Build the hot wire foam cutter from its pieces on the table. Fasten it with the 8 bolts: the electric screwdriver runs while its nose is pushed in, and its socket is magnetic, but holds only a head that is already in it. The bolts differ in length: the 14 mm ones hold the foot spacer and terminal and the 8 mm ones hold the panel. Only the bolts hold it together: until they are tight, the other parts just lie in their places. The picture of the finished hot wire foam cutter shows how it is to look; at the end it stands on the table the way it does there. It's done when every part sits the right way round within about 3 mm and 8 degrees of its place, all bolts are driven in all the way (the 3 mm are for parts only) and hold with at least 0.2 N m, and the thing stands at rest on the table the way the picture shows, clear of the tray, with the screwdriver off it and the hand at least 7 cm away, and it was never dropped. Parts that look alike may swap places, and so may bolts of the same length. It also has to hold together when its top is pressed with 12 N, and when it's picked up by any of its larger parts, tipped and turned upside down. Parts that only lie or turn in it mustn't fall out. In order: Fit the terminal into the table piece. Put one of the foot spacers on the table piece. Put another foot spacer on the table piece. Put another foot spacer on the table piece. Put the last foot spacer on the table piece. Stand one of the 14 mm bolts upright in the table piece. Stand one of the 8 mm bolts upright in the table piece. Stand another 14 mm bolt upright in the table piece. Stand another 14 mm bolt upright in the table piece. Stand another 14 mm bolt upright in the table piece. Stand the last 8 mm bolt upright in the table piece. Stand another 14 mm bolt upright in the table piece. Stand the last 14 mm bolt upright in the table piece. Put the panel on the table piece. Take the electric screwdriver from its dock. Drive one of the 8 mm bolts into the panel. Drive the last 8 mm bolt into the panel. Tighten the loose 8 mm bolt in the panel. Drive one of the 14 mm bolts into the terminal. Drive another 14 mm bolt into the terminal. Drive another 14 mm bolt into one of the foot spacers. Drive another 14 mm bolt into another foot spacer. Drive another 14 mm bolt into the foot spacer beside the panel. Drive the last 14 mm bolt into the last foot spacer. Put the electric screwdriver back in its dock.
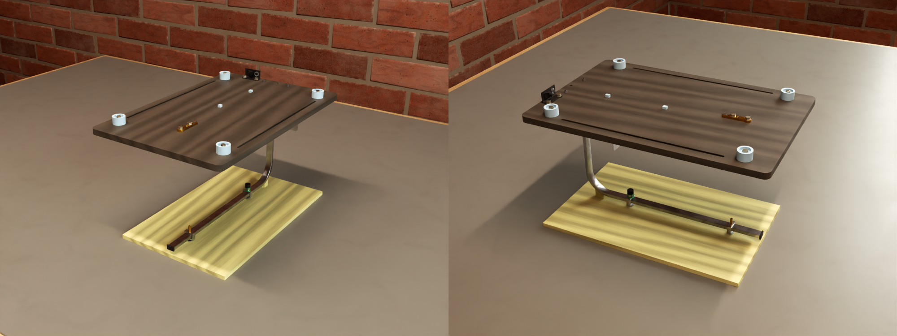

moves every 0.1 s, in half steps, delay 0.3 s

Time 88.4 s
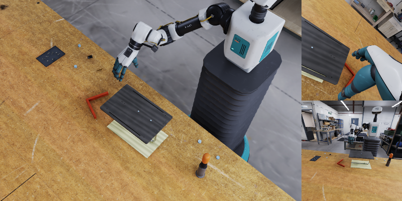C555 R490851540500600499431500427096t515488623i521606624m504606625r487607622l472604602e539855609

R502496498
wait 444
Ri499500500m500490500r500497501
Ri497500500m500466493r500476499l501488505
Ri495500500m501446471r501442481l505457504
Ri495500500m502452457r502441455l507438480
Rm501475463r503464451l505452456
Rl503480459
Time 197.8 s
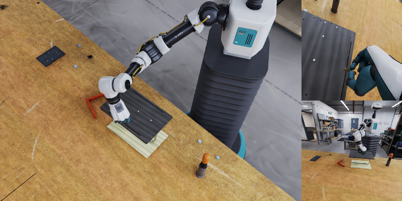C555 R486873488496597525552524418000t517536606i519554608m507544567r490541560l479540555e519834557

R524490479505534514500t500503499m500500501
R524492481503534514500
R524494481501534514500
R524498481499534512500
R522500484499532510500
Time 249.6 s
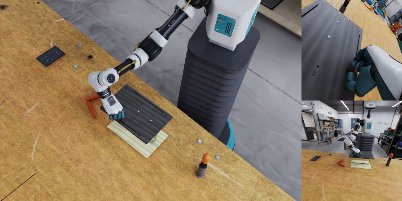C555 R477885498502600497567497426005t518533606i518561608m506543574r490540566l479539560e517837567

hold
R504498502
R504498500
R504500502
R504500502
R502496502i499500500
Rt499500501
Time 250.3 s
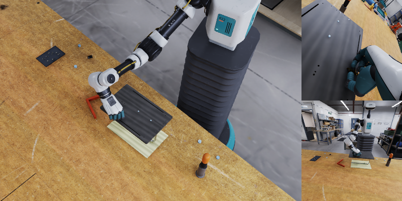C555 R477885498502600497567497426004t518533606i518561608m506543574r490540566l479539560e517837567

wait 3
Rt500499500
Rt500500501i500499500
Rt500504500i500495500
R504496502
Ri500495500
R504494502t500502500i500495500
Ri500495500
R502498502t500502500i500495500
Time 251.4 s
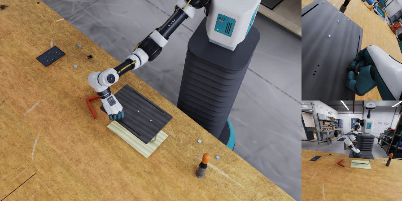C555 R477885498502600497567497426000t517536606i518558608m506543574r490540566l479539560e517837567

Rt500503500i500497499
Rt500500499i500499499
Rt501502498i501497498m500500499r500500499l500500499
Rt501504497i501495497m500500497r500500497l500500497
Rt501504498
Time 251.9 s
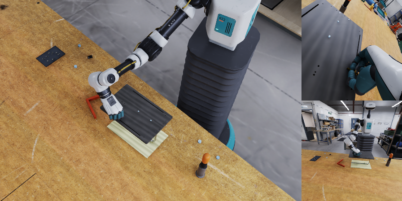C555 R477885498502600497567497426000t517538607i519553608m506543574r490540566l479539560e517837567

Rm500500497r500500497l501500497
Ri501496498m500500497r500500497l501501498
Rm500500497r500500497l501501498
Rm500500497r500500497l500500498
Rm500500497r500500497l500500498
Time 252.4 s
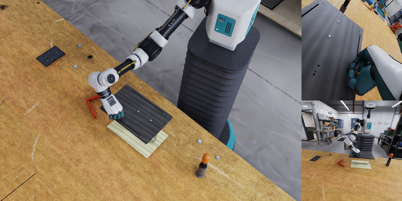C555 R477885498502600497567497426000t518538606i519552607m506543571r490540563l479539556e517837567

Rm500500497l500500498
Rm500500497r500501498l500501498
Rm500501498
Rm500501498l500501499
Rr499501499
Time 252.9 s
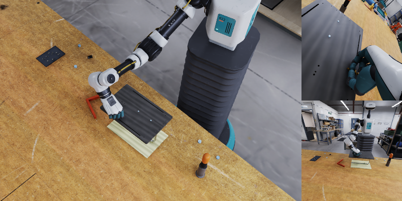C555 R477885498502600497567497426000t518538606i520552607m506543566r490540558l479540553e517837567

Rm500501499l500501499
Rr499501499
Rr500502499
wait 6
R504492500500498500500
R504484498500496500500
R506476495500492502500
R505476493500488502500m500500501r500500501
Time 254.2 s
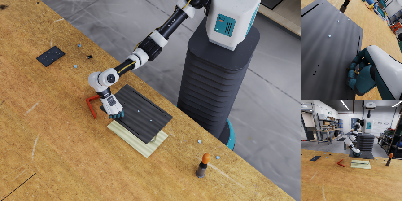C555 R477885498502600497567497426000t518538606i520552607m506545563r490543556l478542551e517837567

R507482493500484500500i500497499l500499501
R506490495500486500500
R506496497500490500500
R504504502500494500500
R504506502i501496498
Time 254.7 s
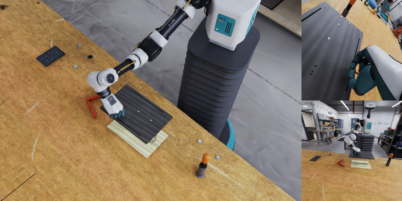C555 R478882496502600498573497432000t518538606i520552608m506545563r490543556l478542551e517834564

hold
hold
R502496502
hold
hold
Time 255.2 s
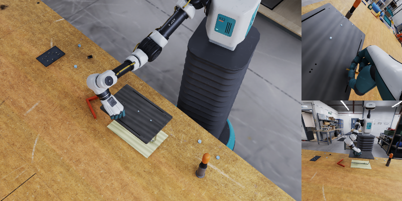C555 R478883496502600498577497436000t518539606i520552608m506545563r490543557l478541552e516831561

Rm500500501
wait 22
Ri500496497
hold
Rt501503499
hold
Rt501504499
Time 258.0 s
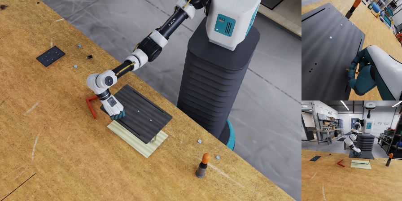C555 R478883496502600498576497436000t518539606i519552608m506545564r490543557l478541552e516831561

hold
hold
hold
hold
hold
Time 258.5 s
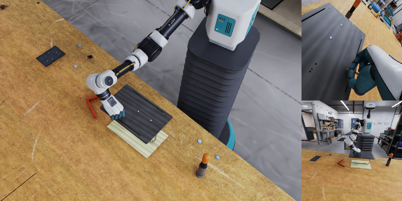C555 R478883496502600498576497436000t518539606i519552608m506545564r490543557l478541552e516831561

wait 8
R504496502500502500500
R503496506500510500500
R499496510500516500500
R497498512500520500500
R499498510498518500500
R501502506498512500500
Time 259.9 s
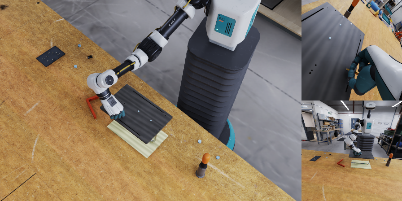C555 R478883497502600498574497432000t518539606i519552608m506545564r490543557l478541552e517833562

R502504502
R504504500
R504504502
Rt500503498
hold
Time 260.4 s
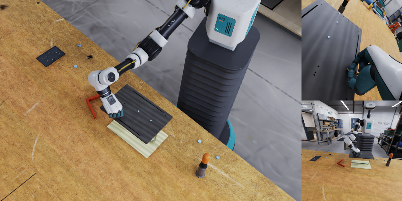C555 R477884498502600497566496425000t518539606i519552608m506545564r490543557l478541552e517837568

hold
Ri501496498
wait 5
R502500500
hold
R502496502
hold
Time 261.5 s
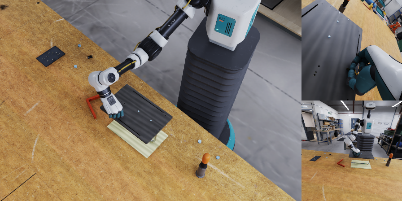C555 R477885498502600497566496425000t518539606i520552608m506545564r490543557l478541552e517837568

hold
hold
hold
hold
hold
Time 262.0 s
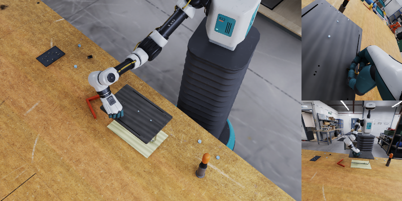C555 R477885498502600497566496425000t518538606i520552608m506545564r490543557l478541552e517837568

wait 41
R504496502
hold
hold
hold
hold
hold
hold
Rt500502499i500497498
Rt500501500i500499500
Rt500499500i500501500
Rt500496500i500504500
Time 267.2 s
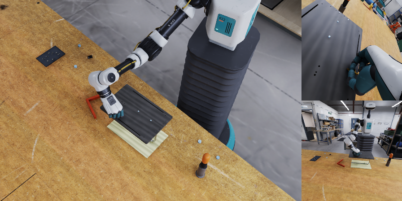C555 R477885498502600497566496425000t518538606i520551608m506545564r490543557l478541552e517838568

Rt500495501i500505500
Rt500496500
Rt500501500
Rt500501500i499503500m500499502r500499502l500500502
Rm500499505r500498503l501498503
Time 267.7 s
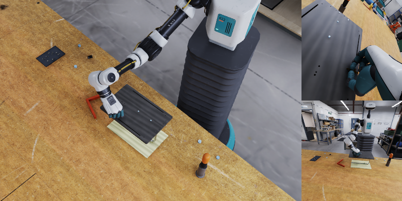C555 R477885498502600497566496425000t518535606i519555608m506545564r490543557l478541552e517838568

Rm500500506r500499503l501498505
R504496502m500500506r500497504
R506494501m500499504r500498504l500500503
R506494499m500499503l500500502
R506494497m500500502r500500502l500500502
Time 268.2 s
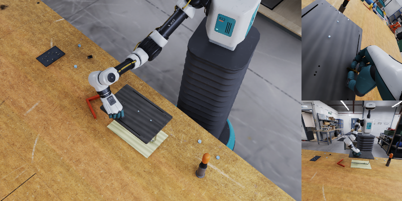C555 R477885498502600497566496425002t518535606i518559608m506544569r490541560l479539555e517838568

R506494497r500500502
R506494497
R506494499r500501501
R506492499r500501501
R506492499
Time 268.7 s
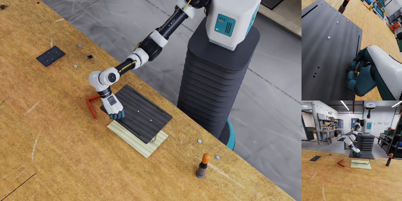C555 R478884498502600497566496425002t518535606i518559608m506543574r490539565l478539559e517838568

R506492499
R506492497
R506494497
R506494497
R506490499
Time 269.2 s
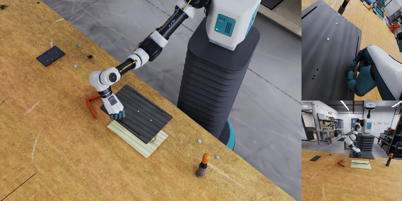C555 R479883497502600497566496425002t518535606i518559608m506544574r490540566l478539559e518838568

R502482500500498502500t500497500i500502500
R494468497502492502500
R485458492502488502500t500498500
R489468493500490500500
hold
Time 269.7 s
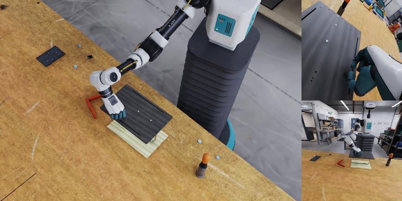C555 R479882497501600497567497426002t518534606i518560608m506544574r490540566l478539559e518838567

R502496502
hold
hold
hold
hold
hold
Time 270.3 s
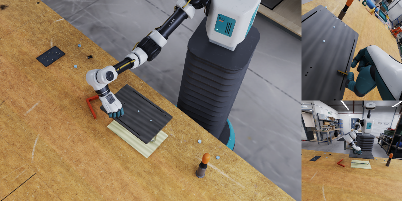C555 R477877495501600497571497430005t518532606i518561608m506544574r490540566l478539559e516832563

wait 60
R507506505500494500500
R509516509500488500500
R509522511500486500500
R507520509500486500500
R507518507
R504514504
R502510504
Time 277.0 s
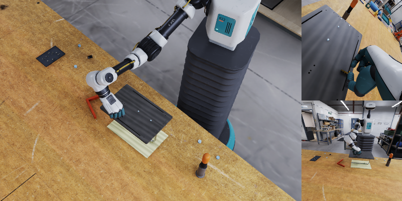C555 R477880497502600497575497434005t518532606i518561608m506544574r490540566l478539559e516832563

R502504502
hold
R504498502
hold
hold
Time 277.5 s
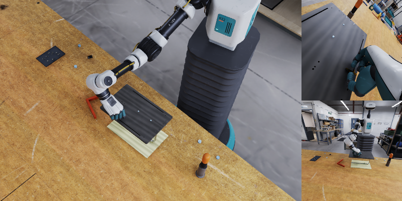C555 R478884497502600498578497437005t518532606i518561608m506544574r490540566l478539559e516831562

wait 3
R504498502
R502500502
hold
R502498502
hold
R504500502
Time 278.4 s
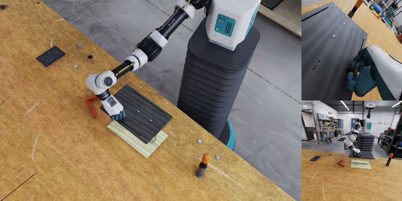C555 R478885497502600498578497437005t518532606i518561608m506544574r490540566l478539559e516831562

hold
R502500502
R502496502i499500500
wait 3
R504496502
hold
Rt500505500i501495500
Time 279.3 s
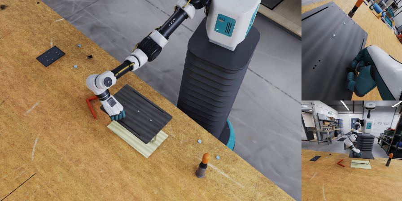C555 R478885497502600498578497437005t518532606i518561608m506544574r490540566l478539559e516831561

hold
Ri501495500
Ri500495500
Rt500501500i500495500
Rt500501500i500496500
Rt500502500
Rt500500499i500498499
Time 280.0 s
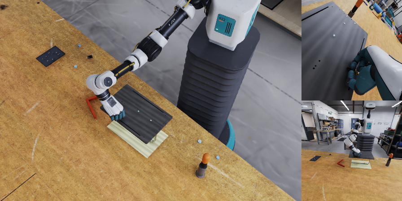C555 R478885497502600498578497437000t518537606i519555608m506544574r490540566l478539559e516831562

Rt501503497i501496497m500500497r500500497l501500498
hold
Rt501504498i501496498m500500497r500500497l501501497
Rt500504499m500500497r500500497
Rm500500497r500500497l500500498
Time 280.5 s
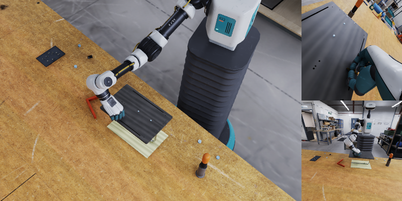C555 R478885497502600498578497437000t518538606i519552608m506544573r490540565l479539559e516831561

Rm500500497r500500497l500500498
Ri500496498m500500497r500500497l500500498
Rm500500497l500501498
Rm500500497r500501498l500501498
Rm500500497r500501498l500501498
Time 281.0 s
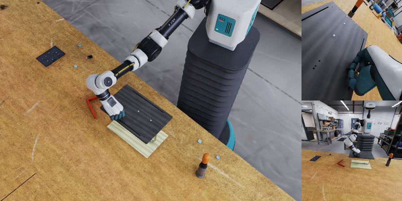C555 R478885497502600498578497437000t518538606i520552608m506544568r490540560l479540555e516831562

Rm500501498
Rr499501499l500501499
Rm500501499
Rr500501499
Rr500502499
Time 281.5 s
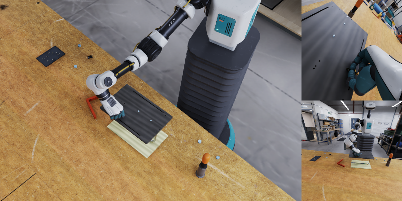C555 R478885497502600498578497437000t517538606i519552608m506545563r490542557l478542551e516831562

hold
hold
Rt501504498
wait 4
R504494500
R504486500
R504480498m500500501
R504480498500502500500
R504486498r500500501
R504496500t501503499
R504500500
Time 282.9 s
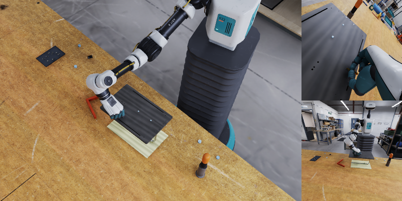C555 R478883497502600498578497437000t518538606i519552608m506545563r490543556l478542551e516831561

R504500500m500500501l500499501
hold
hold
hold
hold
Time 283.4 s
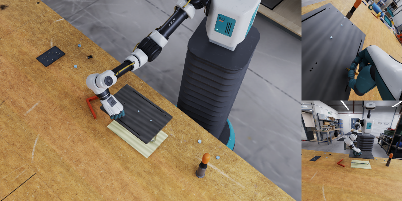C555 R478883496502600498577497436000t518538606i519551608m506545564r490543557l478541552e516831561

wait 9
Rt500504498
hold
hold
hold
hold
hold
hold
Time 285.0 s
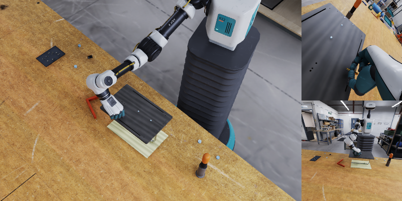C555 R478883496502600498577497436000t518538606i519551608m506545564r490543557l478541552e516831561

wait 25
R502496504500502500500
R501496506500506500500
R499496510500508500500
R499498510500510500500
R499500508500508500500
R502502504
R502504502
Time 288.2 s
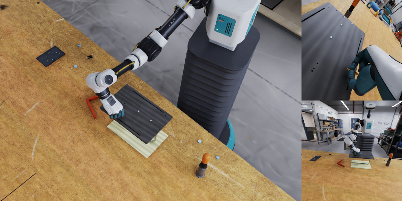C555 R477883497502600498574497433000t518538606i519551608m506545564r490543557l478541552e516832563

R504504500
hold
R504498502
Ri501497498
hold
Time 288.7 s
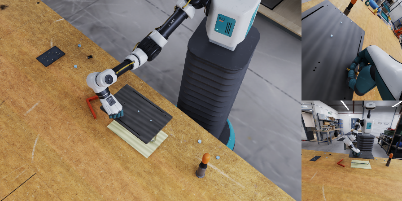C555 R477884498502600498573497431000t518538606i519551608m506545564r490543557l478541552e516834564

hold
hold
hold
hold
R502498502
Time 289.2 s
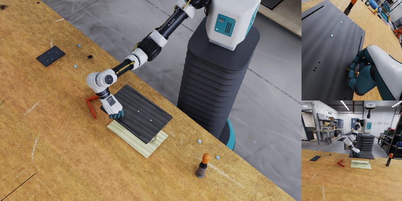C555 R477885498502600498573497431000t518538606i520551608m506545564r490543557l478541552e516834564

hold
R502498500t501503498
R504496502
R504496502
hold
hold
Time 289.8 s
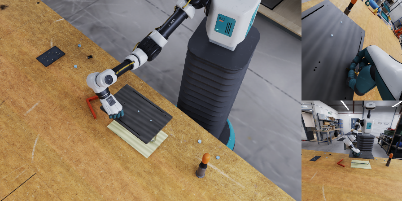C555 R477885498502600498573497431000t518538606i520551608m506545564r490543557l478541552e516834564

hold
hold
hold
hold
hold
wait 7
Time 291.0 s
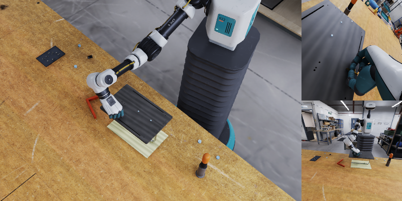C555 R477885498502600498573497431000t518538606i520551608m506545564r490543557l478541552e516834564

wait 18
Rt501503499
hold
hold
hold
hold
hold
hold
hold
hold
hold
hold
Rt501501499i500499499
Rt500499500i500501500
Rt500497500i500503500
Rt500495501i500505500
Rt500496500
Rt499500500i499505500m500499504r500498503l500500502
Rm500499507r500499504l501497503
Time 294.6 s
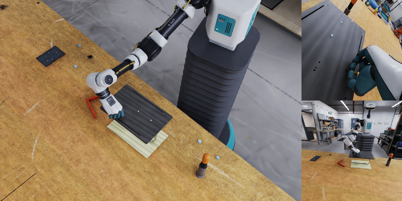C555 R477885498502600498573497431000t518536606i520554608m506545564r490543557l478541552e516834564

Rm500499507r500500504l501498505
Rm500500505r500500504
Rm500500503r500500502l500501503
R504494500m500500502r500500502l500500502
R506492499r500500502l500500502
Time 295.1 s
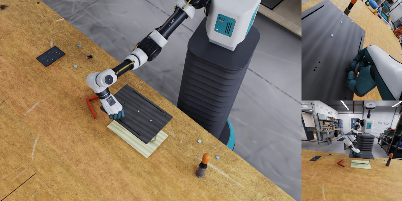C555 R477885498502600498573497431002t517535606i519559608m506544571r490542561l479539556e516834564

R508492499
R508494499r500499501
R506494499r500499501
R506492497
Rr500499501
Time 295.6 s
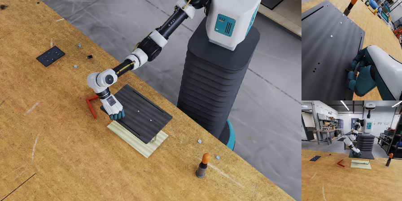C555 R477884498502600498573497431001t517535606i519559608m506544574r490542565l478539559e516834564

R506492499
R506492499
R506494499
R506494499
R506492497
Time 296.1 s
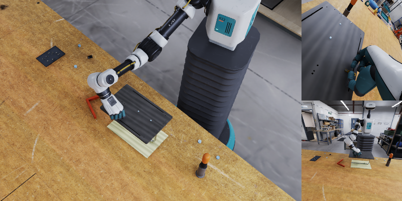C555 R478883497502600498573497431001t517535606i519559608m506544574r490540566l478539559e517834564

R506490499
R504486500t500497500i499502500
R496474498500494502500
R485460494500486502500
R487462491500486500500
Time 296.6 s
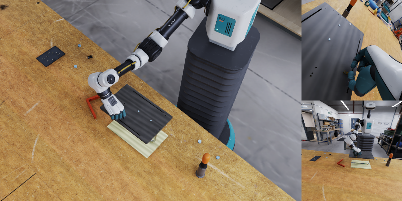C555 R479882496502600498573497431002t517535606i519560608m506544574r490540566l478539559e517835564

R496480496500492500500
R502494502
hold
hold
hold
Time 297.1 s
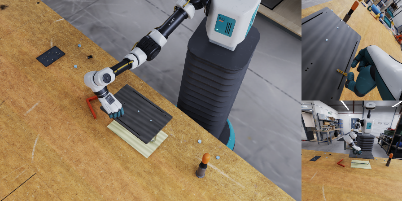C555 R476877495502600498578497437005t517532606i518561608m507544574r490540566l478539559e515827559

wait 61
Rt500501500
R506502503
R507510505500498500500
R509520507500496500500
R509522509500496500500
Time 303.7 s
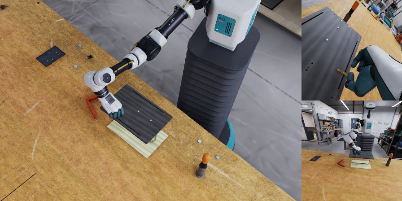C555 R476877495502600498578497437005t517533606i518561608m507544574r490540566l478539559e515828559

R509520509500496500500
R507516505
R504510502
R504506500
R504502500
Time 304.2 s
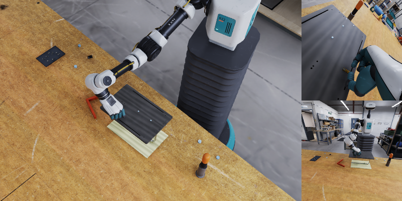C555 R477882497502600498579497439004t517533606i518561608m507544574r490540566l478539559e516829560

hold
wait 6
R504498502
hold
R502498502
R502498502
